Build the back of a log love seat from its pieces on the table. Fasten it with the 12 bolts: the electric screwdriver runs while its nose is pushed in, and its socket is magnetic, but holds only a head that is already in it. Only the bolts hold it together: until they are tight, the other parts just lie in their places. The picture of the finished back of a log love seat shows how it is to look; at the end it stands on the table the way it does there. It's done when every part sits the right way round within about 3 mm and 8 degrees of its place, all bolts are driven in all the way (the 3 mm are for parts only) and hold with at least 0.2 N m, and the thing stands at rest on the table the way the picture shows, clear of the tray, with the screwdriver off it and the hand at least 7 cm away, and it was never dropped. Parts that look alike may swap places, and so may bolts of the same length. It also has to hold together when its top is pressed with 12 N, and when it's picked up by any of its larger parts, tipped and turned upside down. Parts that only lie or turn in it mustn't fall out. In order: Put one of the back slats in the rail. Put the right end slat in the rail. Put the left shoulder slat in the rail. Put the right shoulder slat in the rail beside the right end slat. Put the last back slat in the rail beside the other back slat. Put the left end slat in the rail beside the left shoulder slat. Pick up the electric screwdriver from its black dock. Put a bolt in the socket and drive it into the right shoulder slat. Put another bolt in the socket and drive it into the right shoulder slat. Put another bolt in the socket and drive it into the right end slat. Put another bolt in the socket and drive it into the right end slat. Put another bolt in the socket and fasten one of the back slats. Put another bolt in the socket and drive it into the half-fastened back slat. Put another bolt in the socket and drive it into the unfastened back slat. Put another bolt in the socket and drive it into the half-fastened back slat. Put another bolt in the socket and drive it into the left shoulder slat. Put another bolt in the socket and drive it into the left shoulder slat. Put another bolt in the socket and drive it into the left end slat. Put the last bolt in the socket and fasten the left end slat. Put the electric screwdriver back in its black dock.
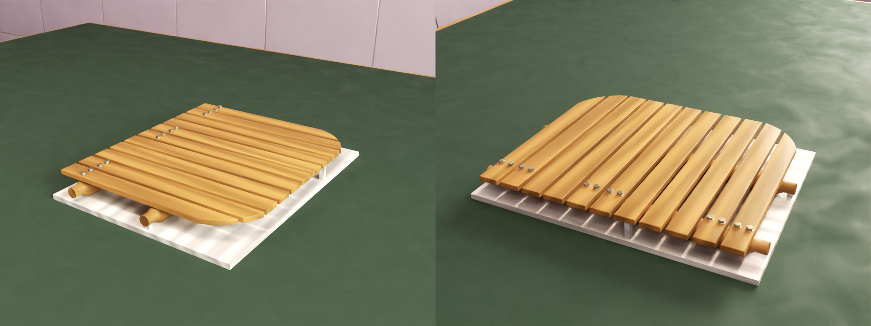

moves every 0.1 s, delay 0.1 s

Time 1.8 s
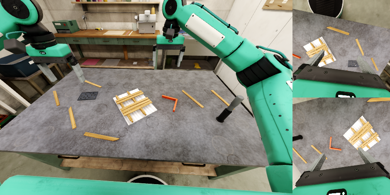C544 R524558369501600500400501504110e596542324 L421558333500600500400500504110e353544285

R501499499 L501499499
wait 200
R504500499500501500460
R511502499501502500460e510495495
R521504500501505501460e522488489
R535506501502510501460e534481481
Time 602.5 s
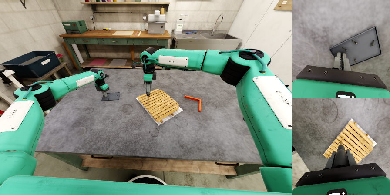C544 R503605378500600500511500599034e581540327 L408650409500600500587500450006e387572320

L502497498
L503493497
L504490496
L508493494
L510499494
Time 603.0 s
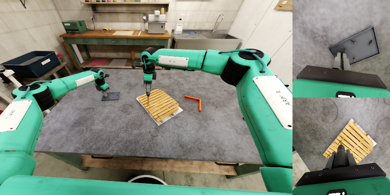C544 R503605378500600500511500599034e581540327 L409648408500600500587500450006e386570320

L507503495
L504505497
L502504498
L502502498500500500514
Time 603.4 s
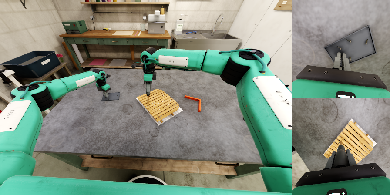C544 R503605378500600500511500599034e581540327 L412649407500600500587500450006e385571320

L501499498500500500504
L500497498
L500492499
L499489496500500501500
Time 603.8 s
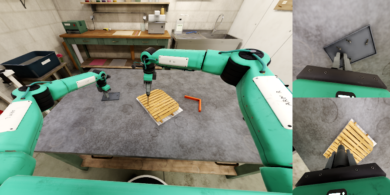C544 R503605378500600500511500599034e581540327 L412650406500600499587500450010e385571320

L496488489498500502500
L493491485497500502500
L494494487497500501500
L497497492498500501500
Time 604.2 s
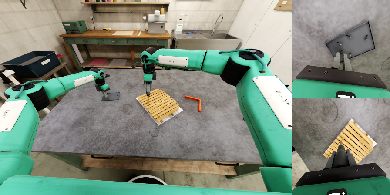C544 R503605378500600500511500599034e581540327 L410646403498600497587500450010e382569318

L500498496
hold
hold
hold
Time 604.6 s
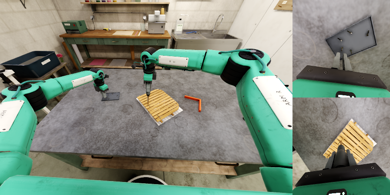C544 R503605378500600500511500599034e581540327 L409646401497600495587500450010e382568317

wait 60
L501499499
R501499499 L503503502
R501500499 L504506503
R501500498 L503508503
R500500498 L501508501
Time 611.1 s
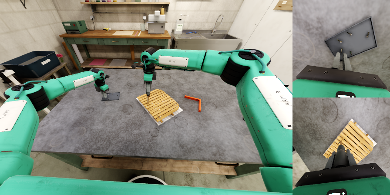C544 R503605378500600500511500599034e581540327 L410648402497600495587500450010e383569318

R500500498 L501506499
L501503498
hold
hold
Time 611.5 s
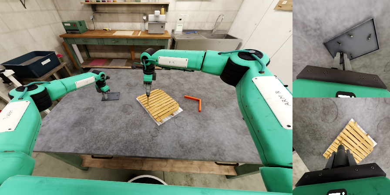C544 R503606378500600500511500599034e581540327 L410650403497600495587500450010e384571319

L500501499500500500490
hold
hold
hold
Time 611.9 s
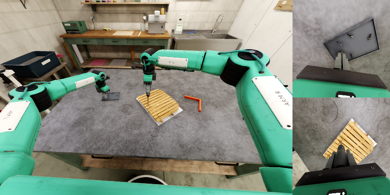C544 R503606378500600500511500599034e581540328 L410650403497600496587500450002e384571319

hold
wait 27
L501499498
R501501500 L502494498500501500500
R501502500 L506488497500502498500
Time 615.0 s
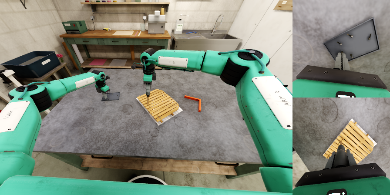C544 R503606378500600500511500599034e581540328 L410650403497600496587500450002e384571319

R501504499 L519484493500506492500
R501504499 L531486488500510485500
R501504499 L537490485501515479500
L538495483502517475500
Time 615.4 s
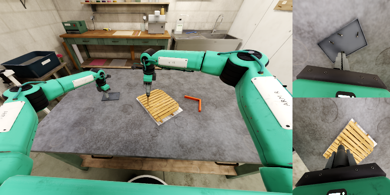C544 R503606378500600500511500599034e581541328 L417645401508600496581491443002e381570317

L538496483504518473500
L537495484506518472500e490519489
L536494485508518471500
R501503499 L535494485510517470500
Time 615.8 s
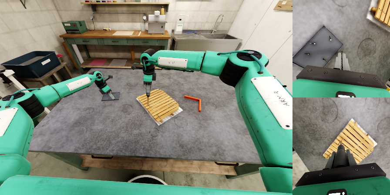C544 R503606378500600500511500599034e581541328 L433643394542590495556469423002e375576312

L535494485512516470500
L534493485514514471500
R501503499 L533493485515512471500
L533493485516511472500
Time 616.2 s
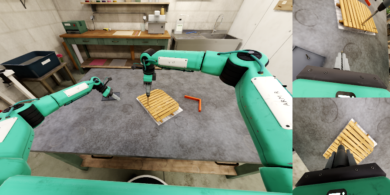C544 R503606378500600500511500599034e581541328 L448641389575566495522468408002e373587306

R501504500 L534492484517509473500
L535492483517507474500
L532493485514504478500
L529495487510502483500
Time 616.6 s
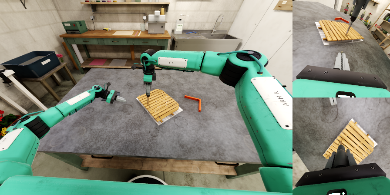C544 R503607379500600500511500599034e581541328 L461638382594535496500487401002e374602300

L521496490507501490500
R501504499 L514498493504501494500
L507498496502501497500
hold
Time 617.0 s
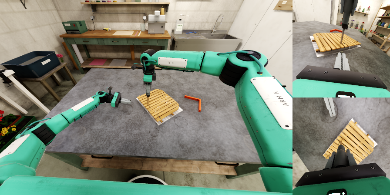C544 R503607379500600500511500599034e581541328 L470636379598518497497499400002e377610297

hold
R501504499
hold
hold
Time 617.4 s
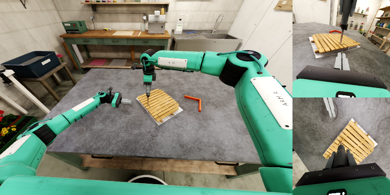C544 R503607378500600500511500599034e581541328 L471636378598517496496500400002e378610297

hold
hold
R501504500
hold
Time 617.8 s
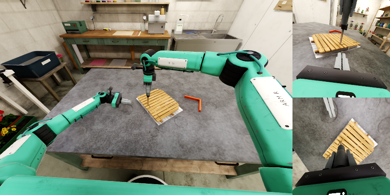C544 R503607378500600500511500599034e581541328 L471636378598517496496500400002e378610297

hold
hold
R501504499
hold
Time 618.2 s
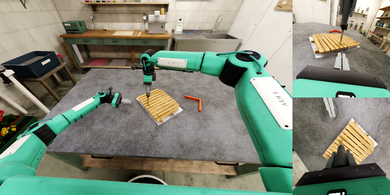C544 R503607379500600500511500599034e580541328 L471636378598517496496500400002e378610297

hold
hold
hold
R501504499
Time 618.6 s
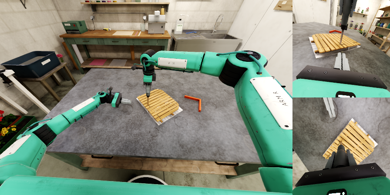C544 R503607379500600500511500599034e581541328 L471636378598517496496500400002e378610297

hold
hold
hold
R501504499
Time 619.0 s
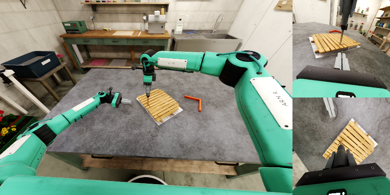C544 R503608378500600500511500599034e581542328 L471636378598517496496500400002e378610297

hold
hold
hold
hold
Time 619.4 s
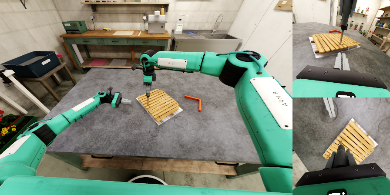C544 R503608378500600500511500599034e581542328 L471636378598517496496500400002e378610297

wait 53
R501501499
R500498499
R498498501499500498500
R495499502498500496500
R491501504496500493500
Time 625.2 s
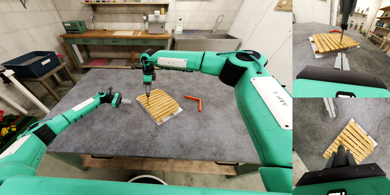C544 R502607379502600499511500599034e579541328 L471636378598517496496500400002e377610297

R487501506495500490500
R485502507495500488500 L501499499
R484503507494500487500
R485504507495500488500
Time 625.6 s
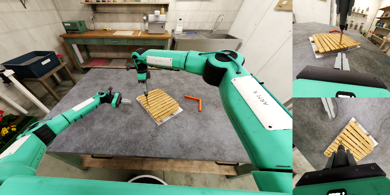C544 R497607381516598492512506599034e562542329 L471636378598517496496500400002e378610297

R486505506495500489500
R489505505496500491500
R491504503497500493500
R495500500499500496500
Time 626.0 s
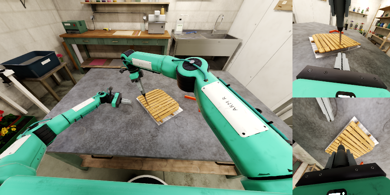C544 R491609384534593483513513598034e539548327 L471636378598517496496500400002e378610297

R499497498
R501489498
R501481498500500501500
R499474498498492504500
